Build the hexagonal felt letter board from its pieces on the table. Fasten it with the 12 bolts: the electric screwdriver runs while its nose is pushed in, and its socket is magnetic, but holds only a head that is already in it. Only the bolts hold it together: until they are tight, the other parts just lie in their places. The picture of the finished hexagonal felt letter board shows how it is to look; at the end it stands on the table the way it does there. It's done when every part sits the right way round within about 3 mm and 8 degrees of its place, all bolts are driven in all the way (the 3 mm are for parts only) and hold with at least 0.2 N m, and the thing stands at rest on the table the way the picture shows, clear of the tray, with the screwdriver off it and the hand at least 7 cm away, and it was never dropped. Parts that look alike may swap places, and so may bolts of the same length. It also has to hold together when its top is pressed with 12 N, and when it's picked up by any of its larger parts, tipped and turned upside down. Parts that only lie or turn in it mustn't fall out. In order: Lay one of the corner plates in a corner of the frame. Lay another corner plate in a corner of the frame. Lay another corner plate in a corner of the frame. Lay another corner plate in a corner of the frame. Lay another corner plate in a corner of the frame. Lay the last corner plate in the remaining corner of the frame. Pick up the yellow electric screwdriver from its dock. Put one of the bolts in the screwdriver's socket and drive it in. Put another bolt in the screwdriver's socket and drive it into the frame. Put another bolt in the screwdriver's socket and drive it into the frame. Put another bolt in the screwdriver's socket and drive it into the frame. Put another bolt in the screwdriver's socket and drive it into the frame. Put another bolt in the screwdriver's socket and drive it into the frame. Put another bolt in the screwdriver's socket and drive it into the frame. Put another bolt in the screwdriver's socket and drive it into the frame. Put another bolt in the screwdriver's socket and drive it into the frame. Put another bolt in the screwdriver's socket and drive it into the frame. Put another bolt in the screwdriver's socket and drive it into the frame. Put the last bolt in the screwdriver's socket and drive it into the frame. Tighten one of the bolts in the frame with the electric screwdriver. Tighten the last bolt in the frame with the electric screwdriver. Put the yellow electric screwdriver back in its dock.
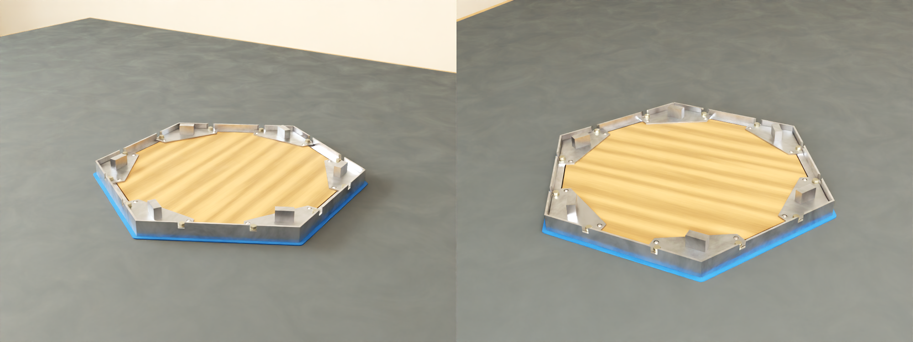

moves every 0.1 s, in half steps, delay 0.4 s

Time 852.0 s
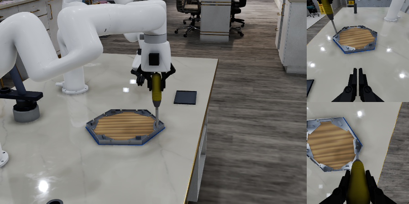C523 R502610542502600499600498493034e425551468 L483633619481552417403500523004e427520666

hold
hold
hold
R498500500
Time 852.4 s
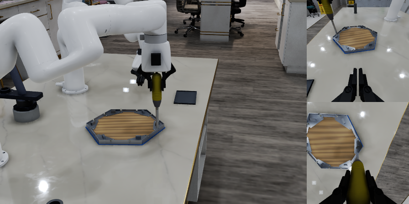C523 R502610542501600499600499499034e425552468 L483633619481552417403500523004e427520666

R496502501
R498504500
R500504500500506500500
R500504500500534500500
R500500500500566500500
R500502500500582500500
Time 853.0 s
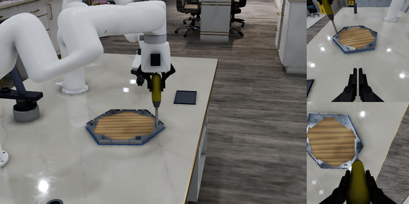C523 R502610542501600499600499499034e425552468 L483633619481552417403500523004e427520666

R500502498500584500500
R500502498500584500500
R498502500500584500500
R499500502500584502500
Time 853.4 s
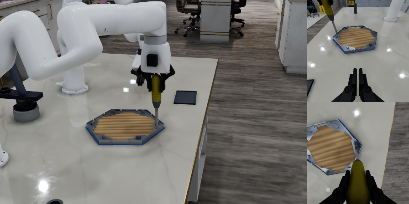C523 R502611542501600498591499459034e424550469 L483633619481552417403500523004e427520666

R499498502500574502500
R499498502500532500500
R500498500500490502500
R500498500500480502500
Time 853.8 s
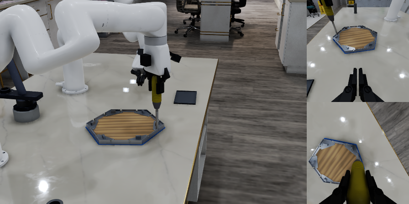C523 R502611541500600498556498417034e423547471 L483633619481552417403500523004e427520666

R500496500
hold
hold
hold
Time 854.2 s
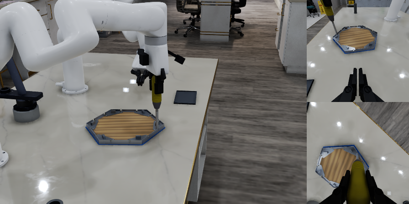C523 R502611541500600498543498410034e422546472 L483633619481552417403500523004e427520666

hold
hold
hold
hold
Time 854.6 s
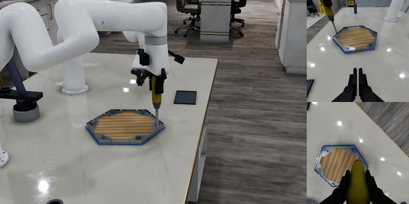C523 R502611542500600498544498410034e422546472 L483633619481552417403500523004e427520666

hold
hold
hold
hold
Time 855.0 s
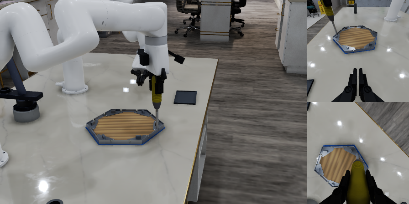C523 R502611542500600498544498410034e422546472 L483633619481552417403500523004e427520666

hold
hold
hold
hold
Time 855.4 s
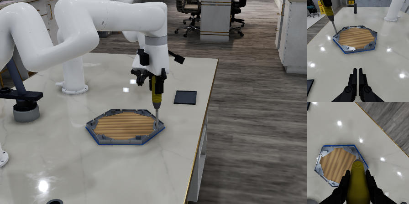C523 R502611542500600498544498410034e422546472 L483633619481552417403500523004e427520666

hold
hold
hold
hold
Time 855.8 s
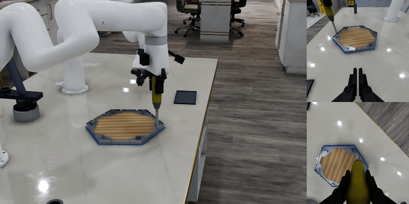C523 R502611542500600498544498410034e422546472 L483633619481552417403500523004e427520666

hold
hold
hold
hold
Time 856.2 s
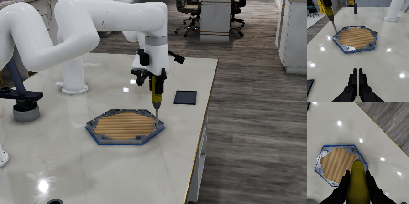C523 R502611542500600498544498410034e422546472 L483633619481552417403500523004e427520666

hold
hold
hold
hold
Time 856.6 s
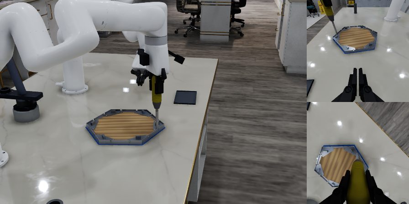C523 R502611542500600498544498410034e422546472 L483633619481552417403500523004e427520666

hold
hold
hold
hold
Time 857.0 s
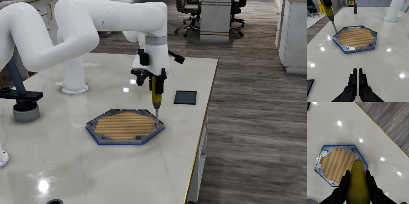C523 R502611542500600498544498410034e422546472 L483633619481552417403500523004e427520666

hold
hold
hold
hold
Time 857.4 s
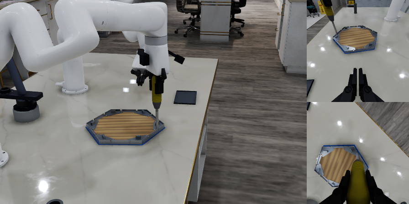C523 R502611542500600498544498410034e422546472 L483633619481552417403500523004e427520666

hold
hold
hold
hold
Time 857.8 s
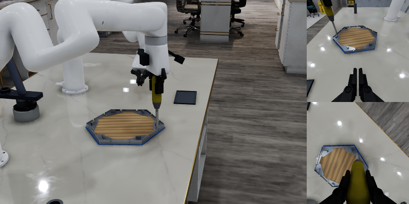C523 R502611542500600498544498410034e422546472 L483633619481552417403500523004e427520666

hold
hold
R500496500500512500500
R500496502500550500500
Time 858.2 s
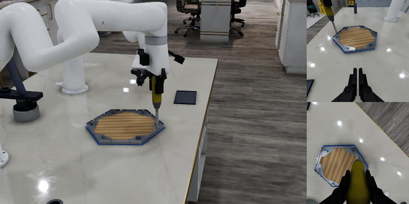C523 R502611542500600498544498410034e422546472 L483633619481552417403500523004e427520666

R500496502500588500500
R500496502500604500500
R498496500500604500500
R498496500500604500500
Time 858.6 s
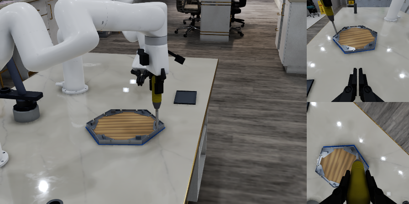C523 R502611542499600498530498404034e422545473 L483633619481552417403500523004e427520666

R498496500500606500500
R500496500500604500500
R500496500500602500500
R500496500500606502500
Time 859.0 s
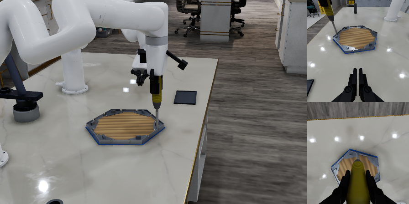C523 R502611541498600499463498407034e420542475 L483633619481552417403500523004e427520666

R500496500500606500500
R500496502500604500500
R500496502500604500500
R502496500500606502500
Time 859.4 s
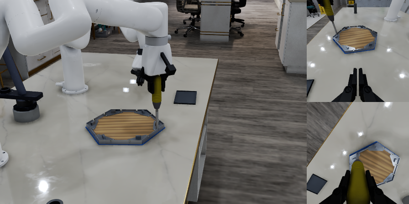C523 R502611541498600501405498470034e417537478 L483633619481552417403500523004e427520666

R502498500500592502500
R499500502500552500500
R499506502500516500500
R498516500
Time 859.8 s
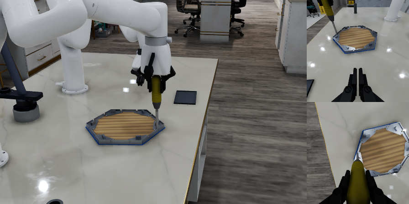C523 R502611542499600502411498545034e415534482 L483633619481552417403500523004e427520666

R500520498
R500506498
R498494499
R498496499
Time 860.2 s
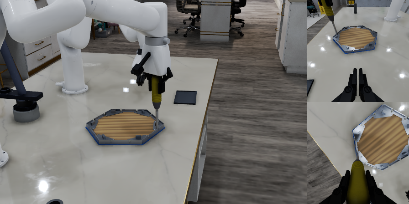C523 R502612542500600501424499565034e414534484 L483633619481552417403500523004e427520666

hold
R500500500
hold
hold
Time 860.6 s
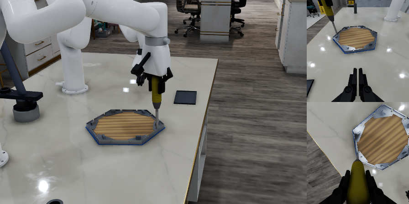C523 R501612542500600501424499565034e414533483 L483633619481552417403500523004e427520666

hold
hold
hold
hold
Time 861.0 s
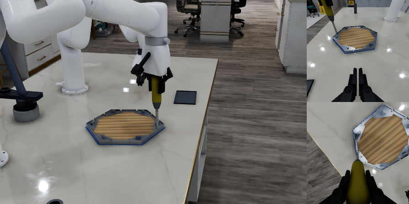C523 R501611542500600501424499565034e414533483 L483633619481552417403500523004e427520666

hold
hold
hold
hold
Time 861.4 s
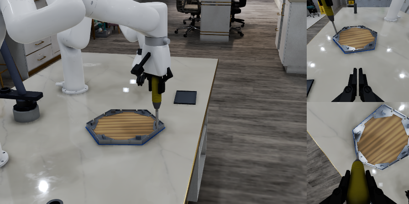C523 R501611542500600502424499565034e414533483 L483633619481552417403500523004e427520666

hold
hold
hold
hold
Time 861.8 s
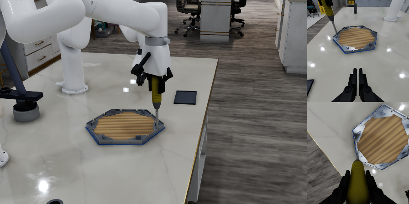C523 R501611542500600502424499565034e414533483 L483633619481552417403500523004e427520666

hold
hold
hold
hold
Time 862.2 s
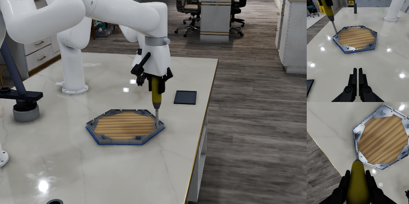C523 R501611542500600502424499565034e414533483 L483633619481552417403500523004e427520666

hold
hold
hold
hold
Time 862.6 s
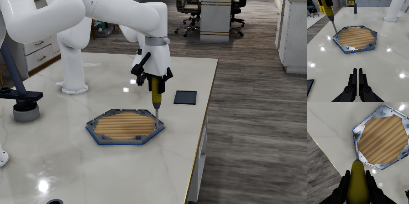C523 R501611542500600501424499565034e414533483 L483633619481552417403500523004e427520666

hold
hold
hold
hold
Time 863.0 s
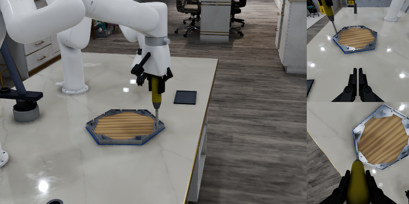C523 R501611542500600502424499565034e414533483 L483633619481552417403500523004e427520666

hold
hold
hold
hold
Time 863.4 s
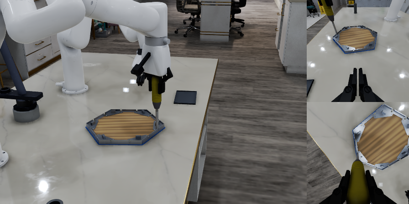C523 R501611542500600502424499565034e414533483 L483633619481552417403500523004e427520666

hold
hold
hold
hold
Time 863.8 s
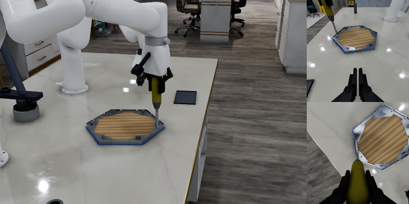C523 R501611542500600502424499565034e414533483 L483633619481552417403500523004e427520666

hold
hold
hold
hold
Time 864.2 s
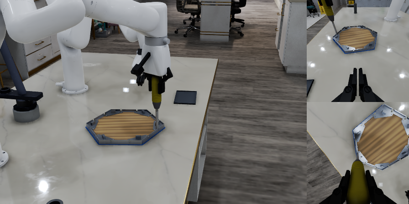C523 R501611542500600501424499565034e414533483 L483633619481552417403500523004e427520666

hold
hold
hold
hold
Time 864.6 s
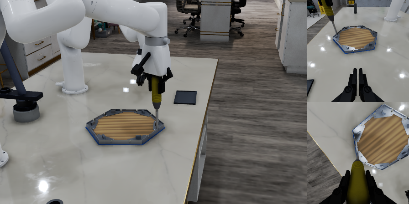C523 R501611542500600502424499565034e414533483 L483633619481552417403500523004e427520666

hold
hold
hold
hold
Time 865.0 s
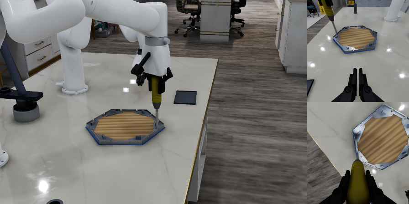C523 R501611542500600502424499565034e414533483 L483633619481552417403500523004e427520666

hold
hold
hold
hold
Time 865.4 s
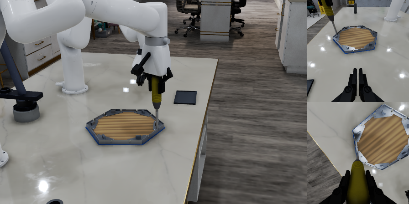C523 R501611542500600502424499565034e414533483 L483633619481552417403500523004e427520666

hold
hold
hold
hold
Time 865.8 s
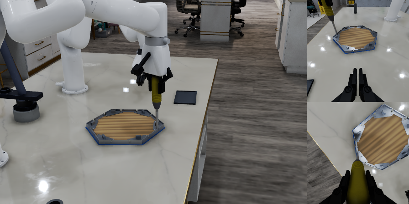C523 R501611542500600501424499565034e414533483 L483633619481552417403500523004e427520666

hold
hold
hold
hold
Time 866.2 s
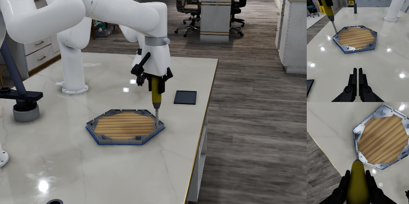C523 R501611542500600501424499565034e414533483 L483633619481552417403500523004e427520666

hold
hold
hold
hold
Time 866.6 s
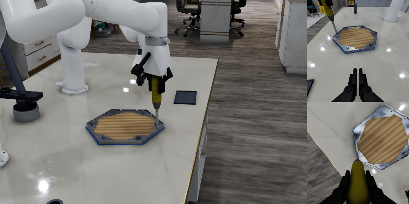C523 R501611542500600502424499565034e414533483 L483633619481552417403500523004e427520666

hold
hold
hold
hold
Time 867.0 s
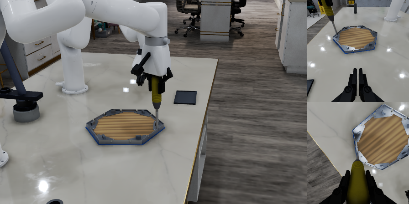C523 R501611542500600501424499565034e414533483 L483633619481552417403500523004e427520666

hold
hold
hold
hold
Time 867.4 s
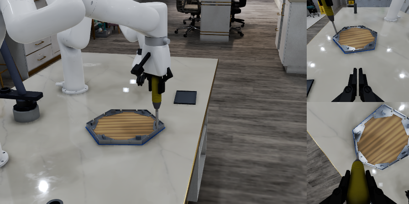C523 R501611542500600501424499565034e414533483 L483633619481552417403500523004e427520666

hold
hold
hold
hold
